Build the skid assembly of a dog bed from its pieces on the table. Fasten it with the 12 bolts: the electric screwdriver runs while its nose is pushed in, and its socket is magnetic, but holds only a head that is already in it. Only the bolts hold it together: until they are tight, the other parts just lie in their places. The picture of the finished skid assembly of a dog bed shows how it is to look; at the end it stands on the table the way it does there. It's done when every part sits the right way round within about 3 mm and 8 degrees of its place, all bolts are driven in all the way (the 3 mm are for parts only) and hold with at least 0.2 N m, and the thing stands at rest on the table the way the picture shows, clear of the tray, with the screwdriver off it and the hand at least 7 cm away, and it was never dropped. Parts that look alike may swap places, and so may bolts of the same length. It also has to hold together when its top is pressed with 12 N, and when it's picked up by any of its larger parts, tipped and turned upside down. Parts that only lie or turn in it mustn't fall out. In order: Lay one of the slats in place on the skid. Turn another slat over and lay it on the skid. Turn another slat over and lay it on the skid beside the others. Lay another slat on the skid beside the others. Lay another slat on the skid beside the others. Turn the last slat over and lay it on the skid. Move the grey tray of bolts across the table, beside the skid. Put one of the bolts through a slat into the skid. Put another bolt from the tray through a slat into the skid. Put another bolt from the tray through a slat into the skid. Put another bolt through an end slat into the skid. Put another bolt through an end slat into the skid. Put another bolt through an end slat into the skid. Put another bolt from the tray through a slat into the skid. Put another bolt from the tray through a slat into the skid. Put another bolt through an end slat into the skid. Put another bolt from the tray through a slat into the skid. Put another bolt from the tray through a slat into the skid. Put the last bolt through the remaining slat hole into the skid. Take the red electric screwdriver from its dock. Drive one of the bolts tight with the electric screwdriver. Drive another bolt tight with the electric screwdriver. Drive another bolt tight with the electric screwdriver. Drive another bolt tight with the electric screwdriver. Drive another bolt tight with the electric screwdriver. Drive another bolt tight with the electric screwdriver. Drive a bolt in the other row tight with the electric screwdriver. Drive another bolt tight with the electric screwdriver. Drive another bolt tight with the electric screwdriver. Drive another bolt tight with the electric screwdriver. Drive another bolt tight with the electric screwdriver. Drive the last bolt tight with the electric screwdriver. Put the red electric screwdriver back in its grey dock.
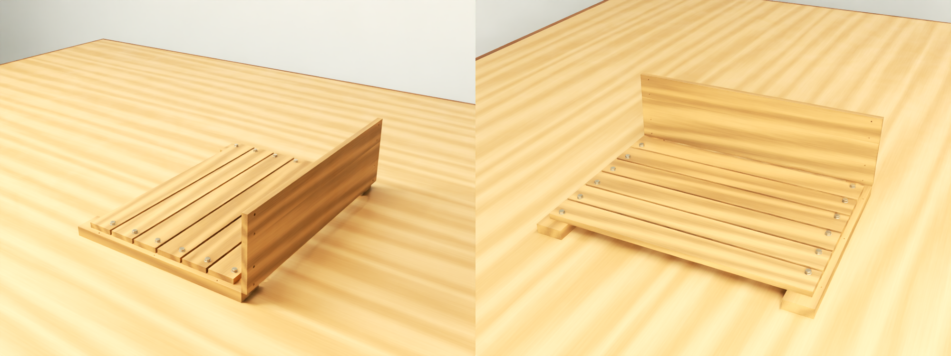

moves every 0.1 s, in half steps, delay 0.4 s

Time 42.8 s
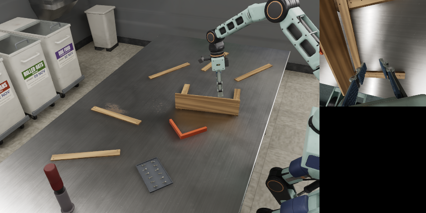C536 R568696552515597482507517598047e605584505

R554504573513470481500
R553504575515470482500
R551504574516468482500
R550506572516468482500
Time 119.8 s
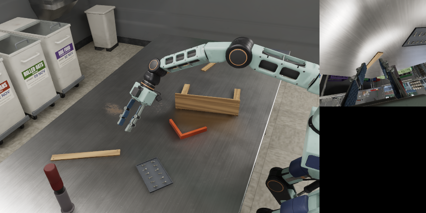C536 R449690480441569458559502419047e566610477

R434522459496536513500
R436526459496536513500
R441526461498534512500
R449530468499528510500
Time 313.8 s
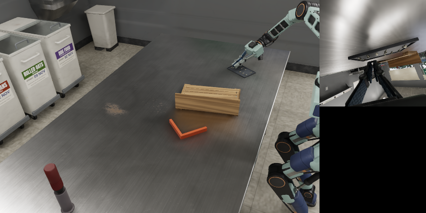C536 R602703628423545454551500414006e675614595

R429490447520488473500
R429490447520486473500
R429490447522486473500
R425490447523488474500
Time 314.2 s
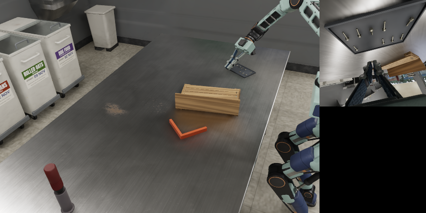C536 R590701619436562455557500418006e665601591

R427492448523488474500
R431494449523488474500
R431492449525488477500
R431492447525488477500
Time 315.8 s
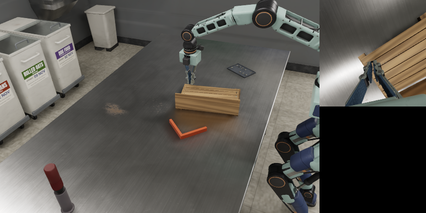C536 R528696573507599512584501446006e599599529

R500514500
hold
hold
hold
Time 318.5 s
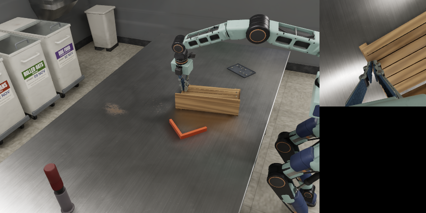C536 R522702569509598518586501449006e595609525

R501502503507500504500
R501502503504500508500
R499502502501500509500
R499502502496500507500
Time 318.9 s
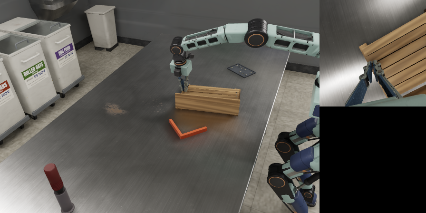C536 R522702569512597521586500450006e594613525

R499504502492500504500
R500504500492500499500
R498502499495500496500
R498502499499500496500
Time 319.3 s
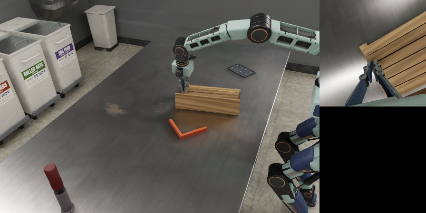C536 R522702569506597523586506450006e595607522

R500504500504500495500
hold
hold
hold
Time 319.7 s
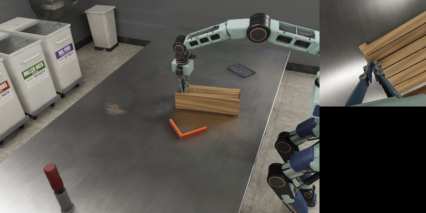C536 R522702569508598518586503449006e595608525

hold
hold
hold
hold
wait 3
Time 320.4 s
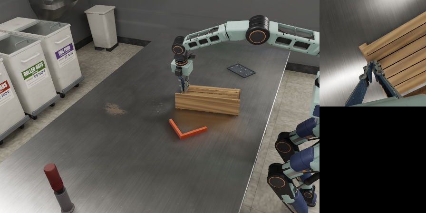C536 R522702569509598520586502449006e595609525

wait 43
R500504500502500501514
R500504500502500501505
hold
hold
R500504500
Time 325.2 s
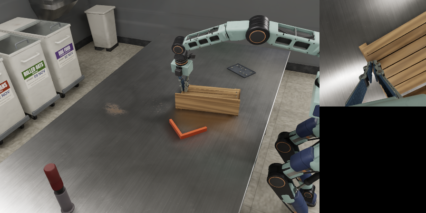C536 R522702569509598520586503449007e595609525

R501500498
R499492496
R497486495
R499480496
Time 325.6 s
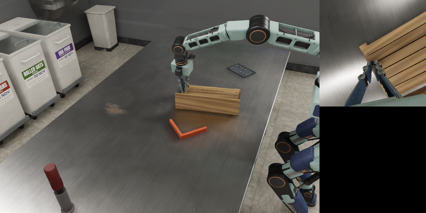C536 R522702569508598520586503449011e595609524

R516482510492502504500
R538484525485506508500
R560486541479508512500
R571488545476510515517
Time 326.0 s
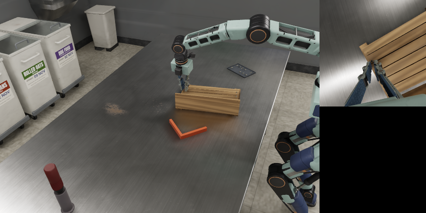C536 R522700568509598520586503449011e595608524

R578490551473510518500
R580494552471510518500
R583498553470512520500
R582500551472512520500
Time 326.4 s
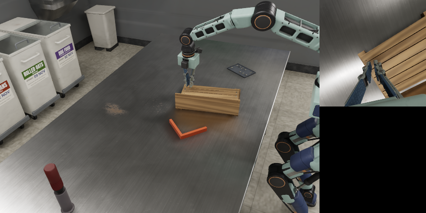C536 R531697574503600509584503445011e600597529

R582500553474512521500
R579500554474510521500
R583502555472510520500
R585500556473510523500
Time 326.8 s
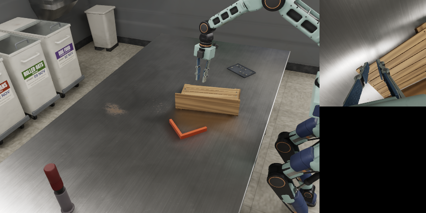C536 R549696585488599488578502438028e615583545

R585502554473512523500
R585504556475512523500
R582506553475510523500
R582504553475510525500
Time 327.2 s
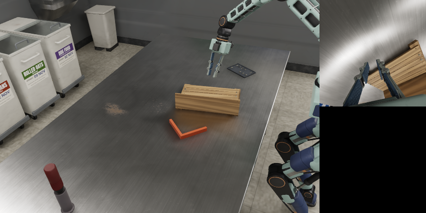C536 R566696597471591472573502432028e631580561

R580506552477510526500
R579508554479510525500
R580508552478510527500
R582508551478512527500
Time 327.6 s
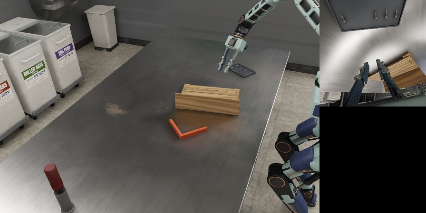C536 R584697609453578459567501425028e649585577

R578510549481510525500
R571512545484508522500
R559516539485508520500
R546516532488508517500
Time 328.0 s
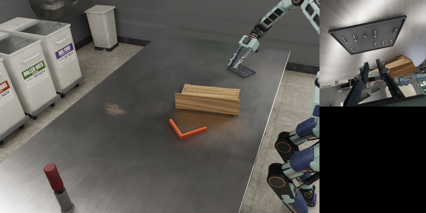C536 R604699621434557452559500419028e670601591

R527518520492504510500
R508518507
R498512499
hold
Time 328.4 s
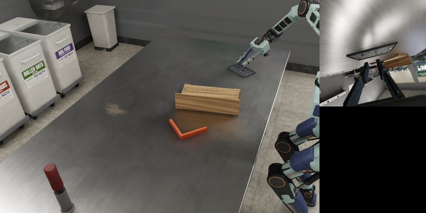C536 R617702630423541450554500416028e681618596

R500502500
hold
hold
hold
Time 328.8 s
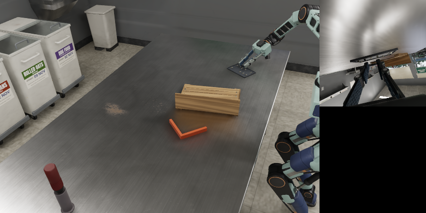C536 R618704631423539450554500416028e682622597

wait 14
R500500500500500500483
R500504500
R498506499
R498508499
R500508500
R500510500
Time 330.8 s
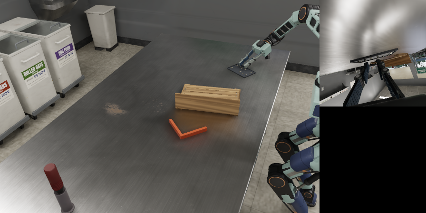C536 R618704631423539450554500416016e682622597

R501510498
R501508498
R500506500
R500504500
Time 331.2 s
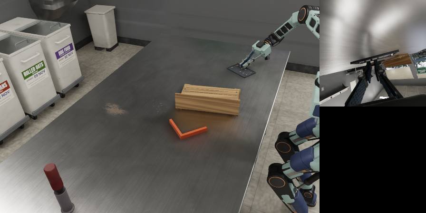C536 R618706631423539450554500416011e682624597

R498504499499502497494
R500504500501502498494
R500504500502500501495
R502504501500498500500
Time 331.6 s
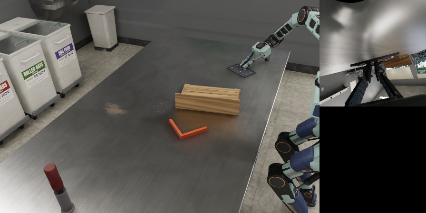C536 R618707631423539450554500416011e682625597

hold
hold
hold
hold
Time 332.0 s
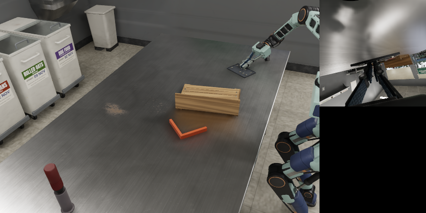C536 R618708631422539451554500416006e682625597

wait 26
R501496498
R501486498
R487476494504498495500
R467476480508494488500
R446480467513492481500
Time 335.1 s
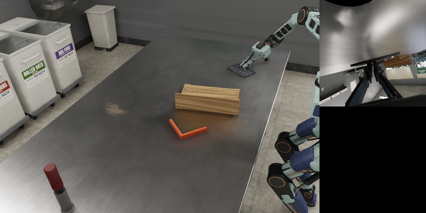C536 R618707631423539450554500416006e682625597

R434484459516490476500
R428486457519488475500
R424486458520486473500
R419488458522486472500
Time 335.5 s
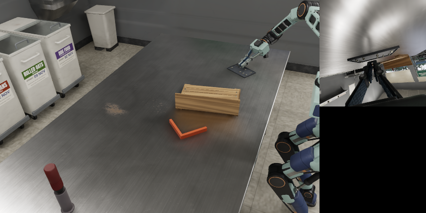C536 R612703627428548450557500418006e676613595

R416490455522486473500
R421492452522488473500
R424492451523488474500
R419490452525488477500
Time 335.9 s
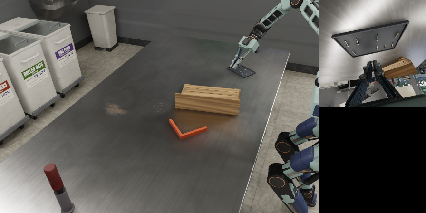C536 R597700619441565452563500423006e665600590

R420490454525486477500
R420490456525486477500
R418492454525488477500
R420494454527488477500
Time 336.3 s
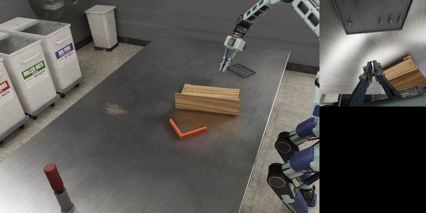C536 R580698608460582460570500429006e647588578

R421496452526488479500
R419498452528488480500
R422498455528488480500
R422498455528486480500
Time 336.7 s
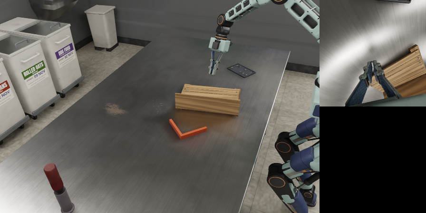C536 R561696598481595476578499437006e626584560

R422500457530486480500
R425504458529488482500
R429506461526490485500
R439512469523490489500
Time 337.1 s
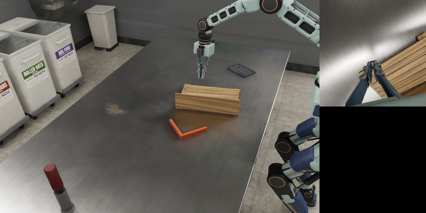C536 R545695589496600492583499444006e614587548

R452518473520492490500
R467520480513494494500
R484520490
R498516499
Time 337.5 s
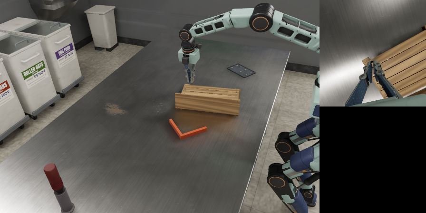C536 R528696579509599514588499452006e598604532

hold
hold
hold
hold
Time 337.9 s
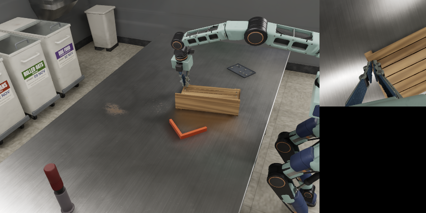C536 R524700577512597520589499454006e595612529

hold
hold
hold
hold
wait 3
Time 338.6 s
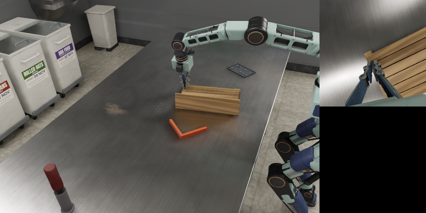C536 R524701577512597520589499454006e595612529

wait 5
R500502500503500499500
R500504500503500497500
R500506500503500497500
R499506502
R500506500503500499500
R500504500504500499500
R499502502503500503500
R499500502500500506500
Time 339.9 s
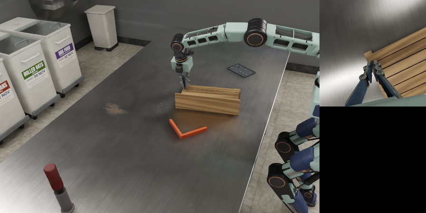C536 R524702577513597522589498454006e595614529

R499500502497500508500
R498502499492500504500
R498502499492500499500
R498502499494500494500
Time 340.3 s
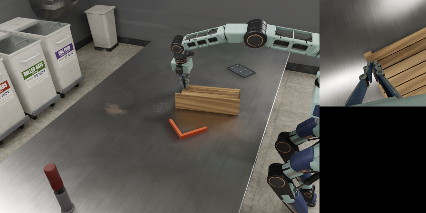C536 R524702577512596524589500454006e595612528

R501502498496500492500
R500504500501500492500
R500504500504500493500
R500504500508500496500
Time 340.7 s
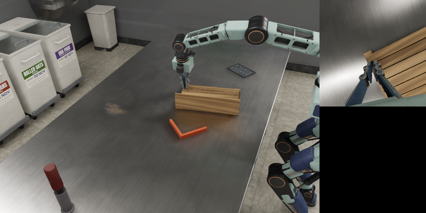C536 R524702577511598519589499454006e595614530

R502502501508500501500
R502502501507500504500
R501502503503500505500
R499504502497500503500
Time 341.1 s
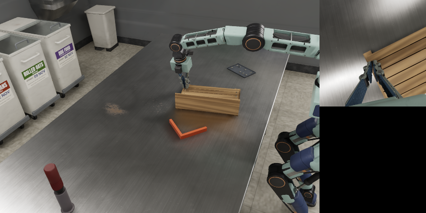C536 R524702577516597520588495454006e594621531

R499504502493500502500
hold
R500504500500500500500
hold
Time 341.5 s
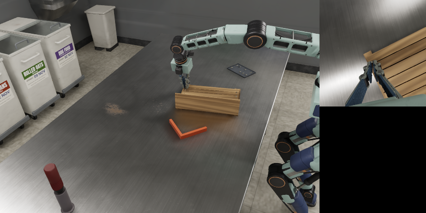C536 R524702577513596524589499454006e594615528

hold
hold
hold
hold
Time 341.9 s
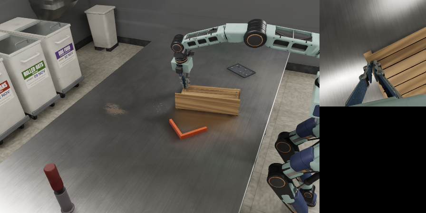C536 R524702577513597521589498454006e595615529

hold
hold
hold
hold
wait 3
